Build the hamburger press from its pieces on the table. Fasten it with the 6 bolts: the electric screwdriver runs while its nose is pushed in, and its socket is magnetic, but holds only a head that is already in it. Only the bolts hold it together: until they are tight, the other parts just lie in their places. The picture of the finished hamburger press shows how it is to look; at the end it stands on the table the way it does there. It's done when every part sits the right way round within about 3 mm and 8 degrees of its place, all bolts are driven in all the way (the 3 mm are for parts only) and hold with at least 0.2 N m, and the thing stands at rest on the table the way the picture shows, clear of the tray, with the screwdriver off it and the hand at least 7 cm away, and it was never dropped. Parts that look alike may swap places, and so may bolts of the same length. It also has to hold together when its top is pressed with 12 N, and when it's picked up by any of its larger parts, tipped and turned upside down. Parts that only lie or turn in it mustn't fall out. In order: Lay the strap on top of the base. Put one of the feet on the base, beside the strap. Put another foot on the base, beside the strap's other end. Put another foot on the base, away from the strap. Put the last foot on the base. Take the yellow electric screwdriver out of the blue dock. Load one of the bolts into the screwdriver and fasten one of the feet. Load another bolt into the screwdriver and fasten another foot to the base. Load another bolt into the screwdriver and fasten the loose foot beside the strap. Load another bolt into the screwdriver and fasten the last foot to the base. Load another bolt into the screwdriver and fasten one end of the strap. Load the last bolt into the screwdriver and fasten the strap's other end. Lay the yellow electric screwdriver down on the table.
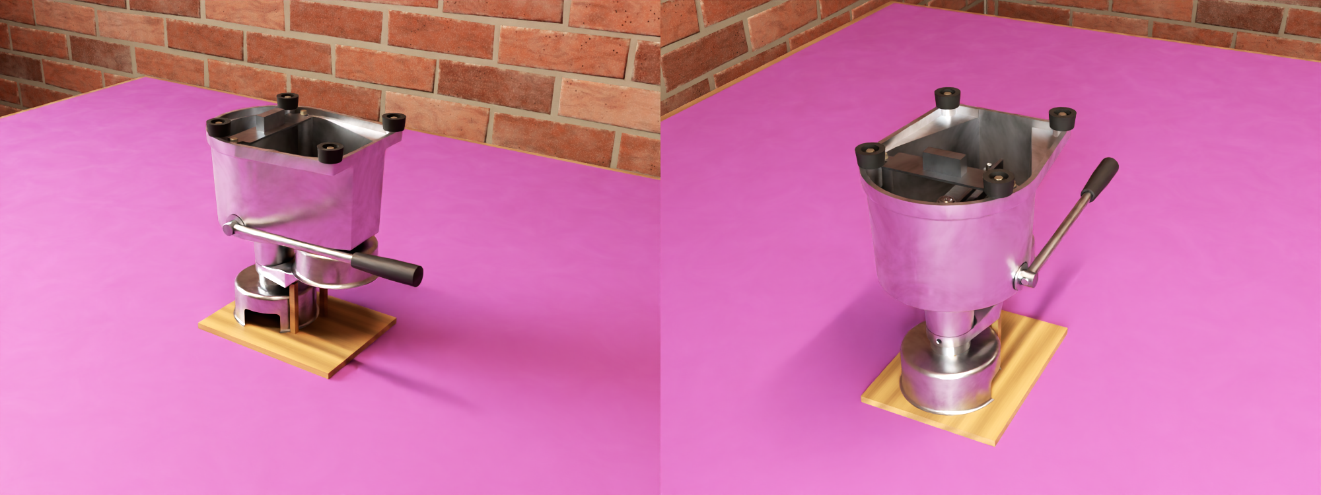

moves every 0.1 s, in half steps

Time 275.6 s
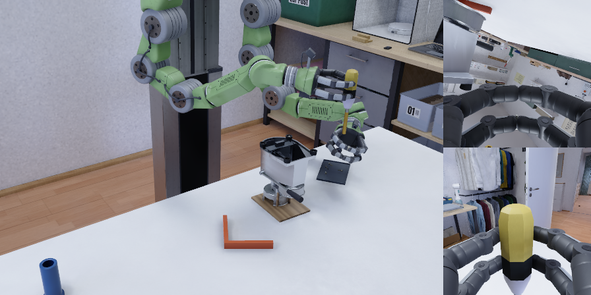C527 R588615572595507469469500405026t518479646i518521645m482521646r482479646e472645631 L591668573465513407591529470000t518506629i518495628m482493630r482507630e555663682

Rt500532483i501455471m501454470r501544474 L481478493472530464500
Ri501455471m501454470r501544474 L484478494474526468500
Ri501455471m501454470r501544474 L488484497478518477500
Ri501455471m501454470r501544474 L491488500486512484500
Ri501455471m501454470r501544474 L494494501491508491500
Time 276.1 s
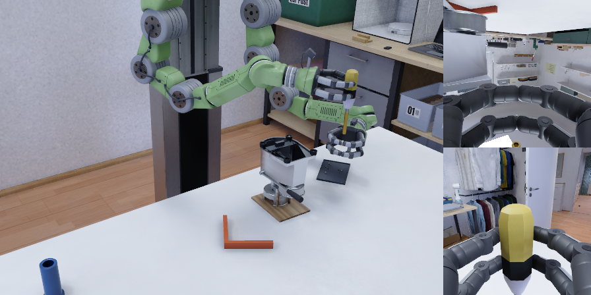C527 R588615572595507469469500405026t518479646i518521645m482521646r482479646e472645631 L588664572451505413587501451000t518506629i518495628m482493630r482507630e561661677

Ri501455471m501454470r501544474
Ri501455471m501454470r501544474
Ri501455471m501454470r501544474
Ri501455471m501454470r501544474
Ri501455471m501454470r501544474
Ri501455471m501454470r501544474
Ri501455471m501454470r501544474
Ri501455471m501454470r501544474
Ri501455471m501454470r501544474
Ri501455471m501454470r501544474
Ri501455471m501454470r501544474
Rm501454470r501544474
Rr501544474
Rr501544474
Rr501544474
hold
R496498502
R497508503
R497518503500502500500
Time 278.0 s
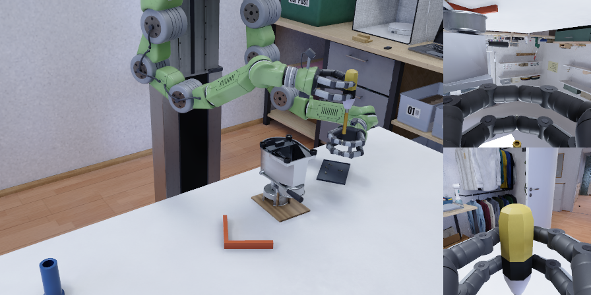C527 R588616572595507469469500405026t518479646i518521645m482521646r482479646e471645632 L588664572450505414587500450000t518506629i518495628m482493630r482507630e561661677

R497520503
R497512503
R496506502
R496504502
hold
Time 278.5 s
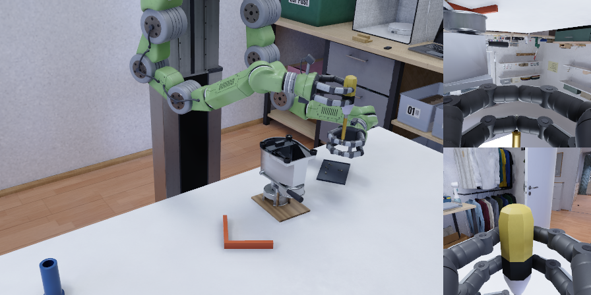C527 R588620572594507468468500405026t518479646i518521645m482521646r482479646e470647632 L588664572450505414587500450000t518506629i518495628m482493630r482507630e561661677

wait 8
R496498502
R496502502
R496506502
R498506501
R498504501500502500500
